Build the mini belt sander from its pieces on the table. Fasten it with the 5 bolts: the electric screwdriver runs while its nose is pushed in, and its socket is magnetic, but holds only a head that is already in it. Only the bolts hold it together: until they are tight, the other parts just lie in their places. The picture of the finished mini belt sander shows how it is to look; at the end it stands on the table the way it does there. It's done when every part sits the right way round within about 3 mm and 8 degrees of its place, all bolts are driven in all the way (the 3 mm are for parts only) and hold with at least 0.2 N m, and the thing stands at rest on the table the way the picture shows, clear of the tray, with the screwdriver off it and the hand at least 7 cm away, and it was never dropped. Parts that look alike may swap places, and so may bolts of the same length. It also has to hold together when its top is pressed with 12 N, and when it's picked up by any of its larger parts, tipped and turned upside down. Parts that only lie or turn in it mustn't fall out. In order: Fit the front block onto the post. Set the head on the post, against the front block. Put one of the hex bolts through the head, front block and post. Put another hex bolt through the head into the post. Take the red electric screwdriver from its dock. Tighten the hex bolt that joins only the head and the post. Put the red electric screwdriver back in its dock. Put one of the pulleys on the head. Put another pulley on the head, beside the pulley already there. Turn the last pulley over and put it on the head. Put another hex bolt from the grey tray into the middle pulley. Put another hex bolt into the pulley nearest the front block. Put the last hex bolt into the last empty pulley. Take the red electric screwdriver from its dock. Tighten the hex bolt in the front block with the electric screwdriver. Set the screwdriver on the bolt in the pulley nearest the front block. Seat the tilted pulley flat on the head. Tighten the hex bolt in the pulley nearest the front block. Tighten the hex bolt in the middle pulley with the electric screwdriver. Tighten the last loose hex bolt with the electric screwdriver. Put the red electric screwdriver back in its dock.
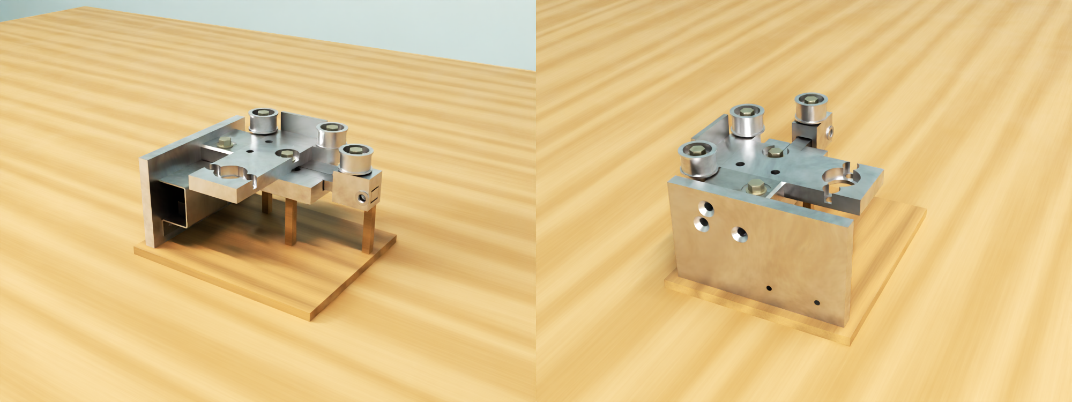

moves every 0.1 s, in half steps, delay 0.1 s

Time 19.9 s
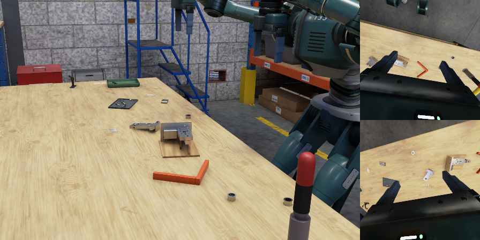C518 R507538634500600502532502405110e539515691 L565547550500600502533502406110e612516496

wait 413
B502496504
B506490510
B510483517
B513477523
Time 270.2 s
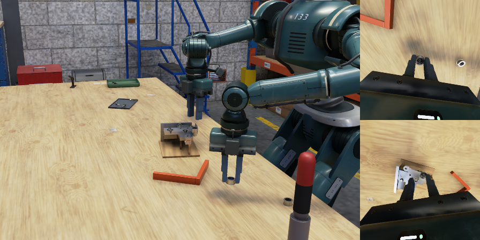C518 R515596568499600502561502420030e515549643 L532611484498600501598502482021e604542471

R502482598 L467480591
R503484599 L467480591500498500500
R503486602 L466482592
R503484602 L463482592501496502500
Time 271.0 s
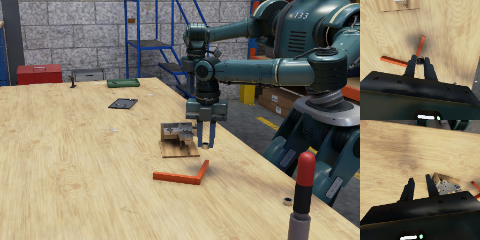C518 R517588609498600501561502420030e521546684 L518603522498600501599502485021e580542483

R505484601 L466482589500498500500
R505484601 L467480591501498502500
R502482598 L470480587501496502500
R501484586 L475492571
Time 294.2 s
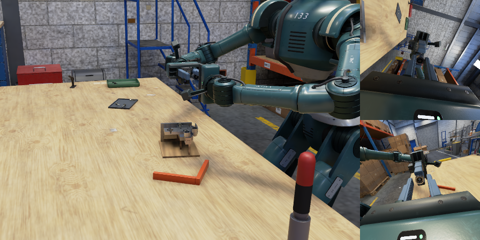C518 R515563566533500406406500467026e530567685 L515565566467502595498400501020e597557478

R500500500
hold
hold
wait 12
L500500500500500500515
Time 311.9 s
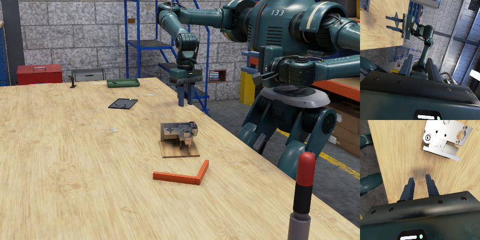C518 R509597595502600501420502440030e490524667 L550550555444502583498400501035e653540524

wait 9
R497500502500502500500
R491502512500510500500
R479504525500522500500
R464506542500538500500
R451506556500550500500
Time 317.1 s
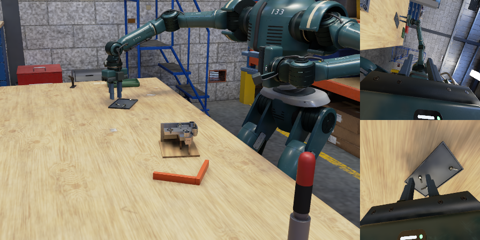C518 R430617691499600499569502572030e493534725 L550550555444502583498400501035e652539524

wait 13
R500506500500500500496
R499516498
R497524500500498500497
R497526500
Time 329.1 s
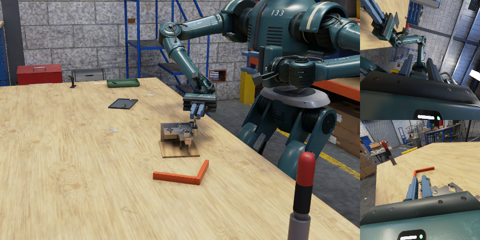C518 R515594558482515403402501518011e492544664 L550550555444502583498400501035e653540524

hold
R500502500
hold
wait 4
R500504500
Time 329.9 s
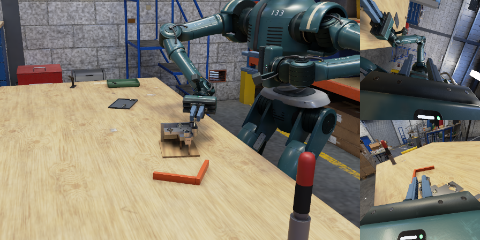C518 R515595558482515403402501518011e492545664 L550550555444502583498400501035e653540524

R500508500
R500510500
R500508500
R500506500
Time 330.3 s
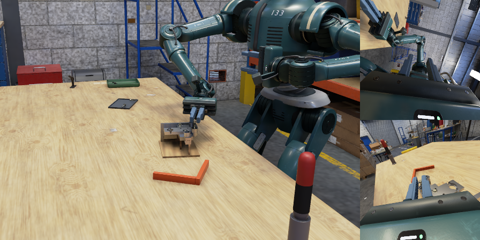C518 R515597558482515403402501518011e493546663 L550550555444502583498400501035e653540524

R500506500
hold
R500506500
R500510500
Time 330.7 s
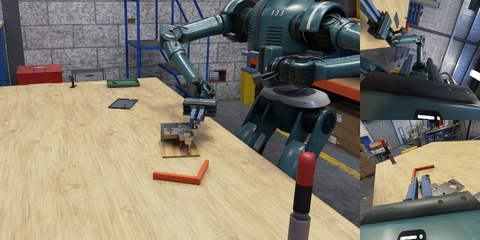C518 R515598558482515403402501518011e493547663 L550550555444502583498400501035e653540524

R500510500
R500508500
R500508500
R500506500
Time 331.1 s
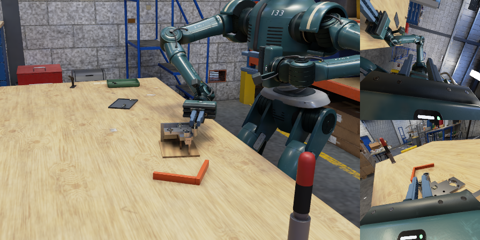C518 R515600558482515403402501518011e493548663 L550550555444502583498400501035e653540524

hold
hold
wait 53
R500500500501500502514
R500500500501500502508
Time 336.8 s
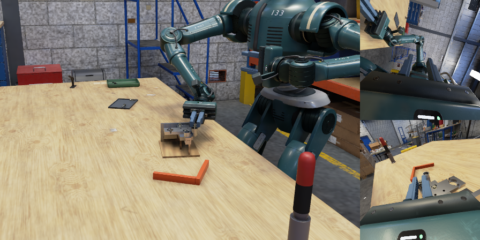C518 R515600558482515403402501518011e493549663 L550550555444502583498400501035e653540524

hold
hold
R500494503
R500482507
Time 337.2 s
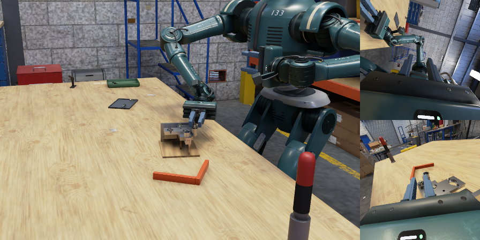C518 R515600558482516403402500518019e493548663 L550550555444502583498400501035e653540524

R502466523499502498500
R506452542500502497500
R493454562500514490510e478466544
R468472575501530482500
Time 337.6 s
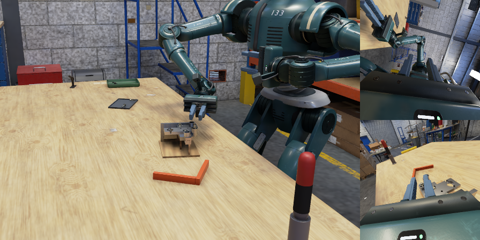C518 R515592564481516403402502520019e490542670 L550550555444502583498400501035e653540524

R452494580503544473500
R444506579502550469500
R444514576502552469500e496518538
R443518574502554469500
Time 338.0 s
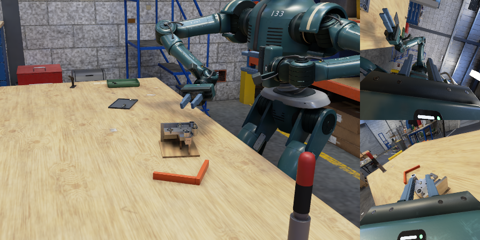C518 R505591581456524413415520549029e487544680 L550550555444502583498400501035e653540524

R446516572501554467500
R448518575499554468500
R451514576498552470500e500512534
R450512577496552468500
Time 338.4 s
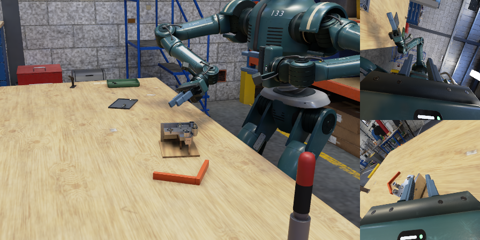C518 R494594596434536435445536576029e487548687 L550550555444502583498400501035e653540524

R449512579495554469500
R451514578495552469500
R451514576493552470500
R452514577491554472500e501500542
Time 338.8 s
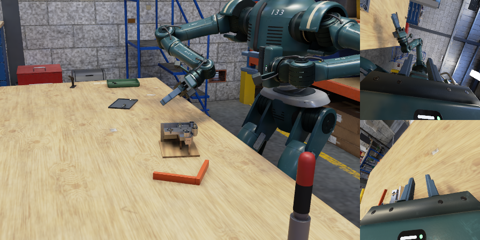C518 R484597611424549457480546587029e488549694 L550550555444502583498400501035e652539524

R457514576491554472500
R457512576489554471500
R457514576489552471500
R460516577489552471500
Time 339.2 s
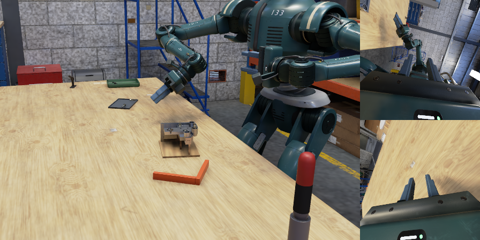C518 R473600629425565485530552580029e489549706 L550550555444502583498400501035e653540524

R460516574487552472500
R458516575485552473500
R457514574485552473500
R459512572485552473500e512482546
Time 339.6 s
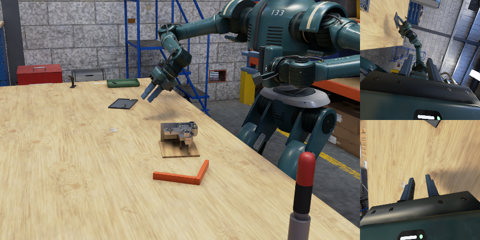C518 R465604646438578504566549557029e492548717 L550550555444502583498400501035e653540524

R462512573484552475500
R463512574484552475500
R463514574483552473500
R462512570481552474500
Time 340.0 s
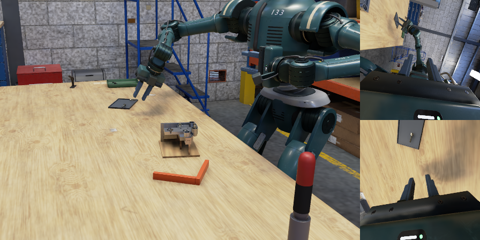C518 R457607662458590514590539522029e495545726 L550550555444502583498400501035e653539524

R461510566479550475500
R460508564478550474500
R460508564478550474500
R460508564479550475500
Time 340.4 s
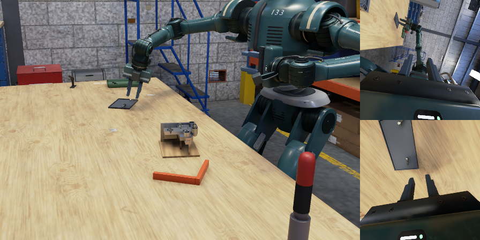C518 R450609676481598511596521482029e498543733 L550550555444502583498400501035e653539524

R465514558482546479500
R471524549484538482500
R480530530489524488500
R492530513
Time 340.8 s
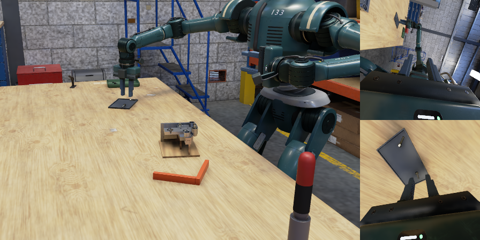C518 R444613687498600502588503452029e499544734 L550550555444502583498400501035e652539524

R500520503500502500500
hold
R498502501
hold
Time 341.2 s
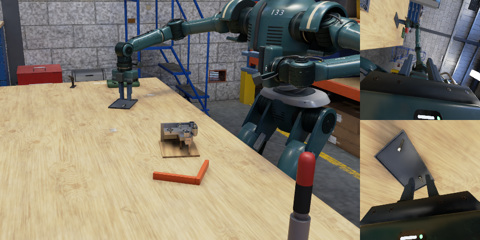C518 R443617688499600501587502450029e499545734 L550550555444502583498400501035e653539524

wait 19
R500502500500500500496
R500510500
R500520500
R500526500
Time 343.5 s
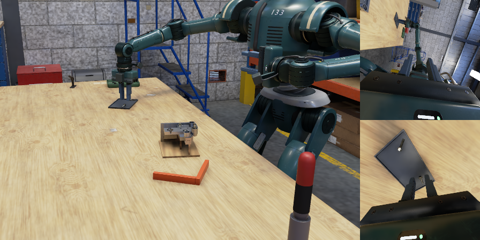C518 R443618688499600501587502450025e499546733 L550550555444502583498400501035e652539524

R500524500
R500520500
R500514500500500500503
hold
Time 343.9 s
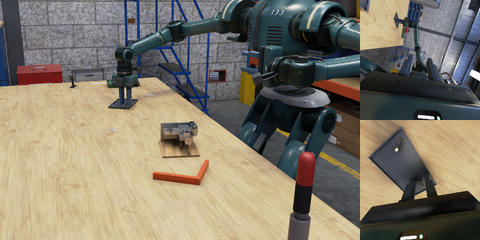C518 R443623688499600501587502450025e499547732 L550550555444502583498400501035e652539524

R500502500500500500496
hold
R500500500500500500496
hold
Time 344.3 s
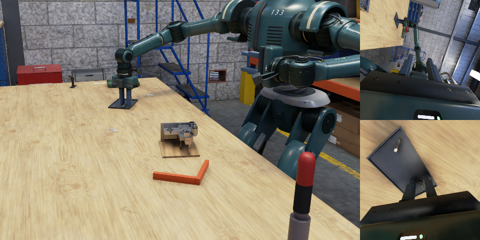C518 R443623688499600501587502450019e499548732 L550550555444502583498400501035e652539524

R500500500500500500496
hold
R500500500500500500496
hold
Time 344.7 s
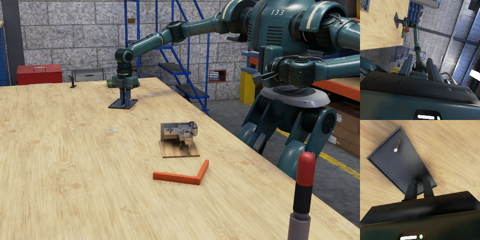C518 R443623688499600501587502450011e499548732 L550550555444502583498400501035e652539524

R500500500500500500497
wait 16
R500496500500500500495
R500486500
R500470497
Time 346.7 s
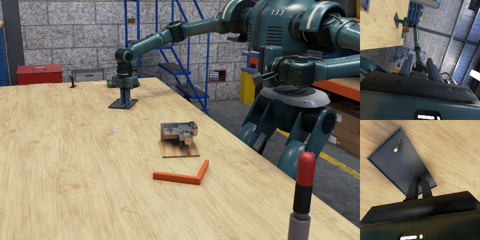C518 R443623688499600501587502450010e499547733 L550550555444502583498400501035e652539524

R506448491499504496500e496478505
R515434479500510490500
R532444456502522479500
R552464432502532469500
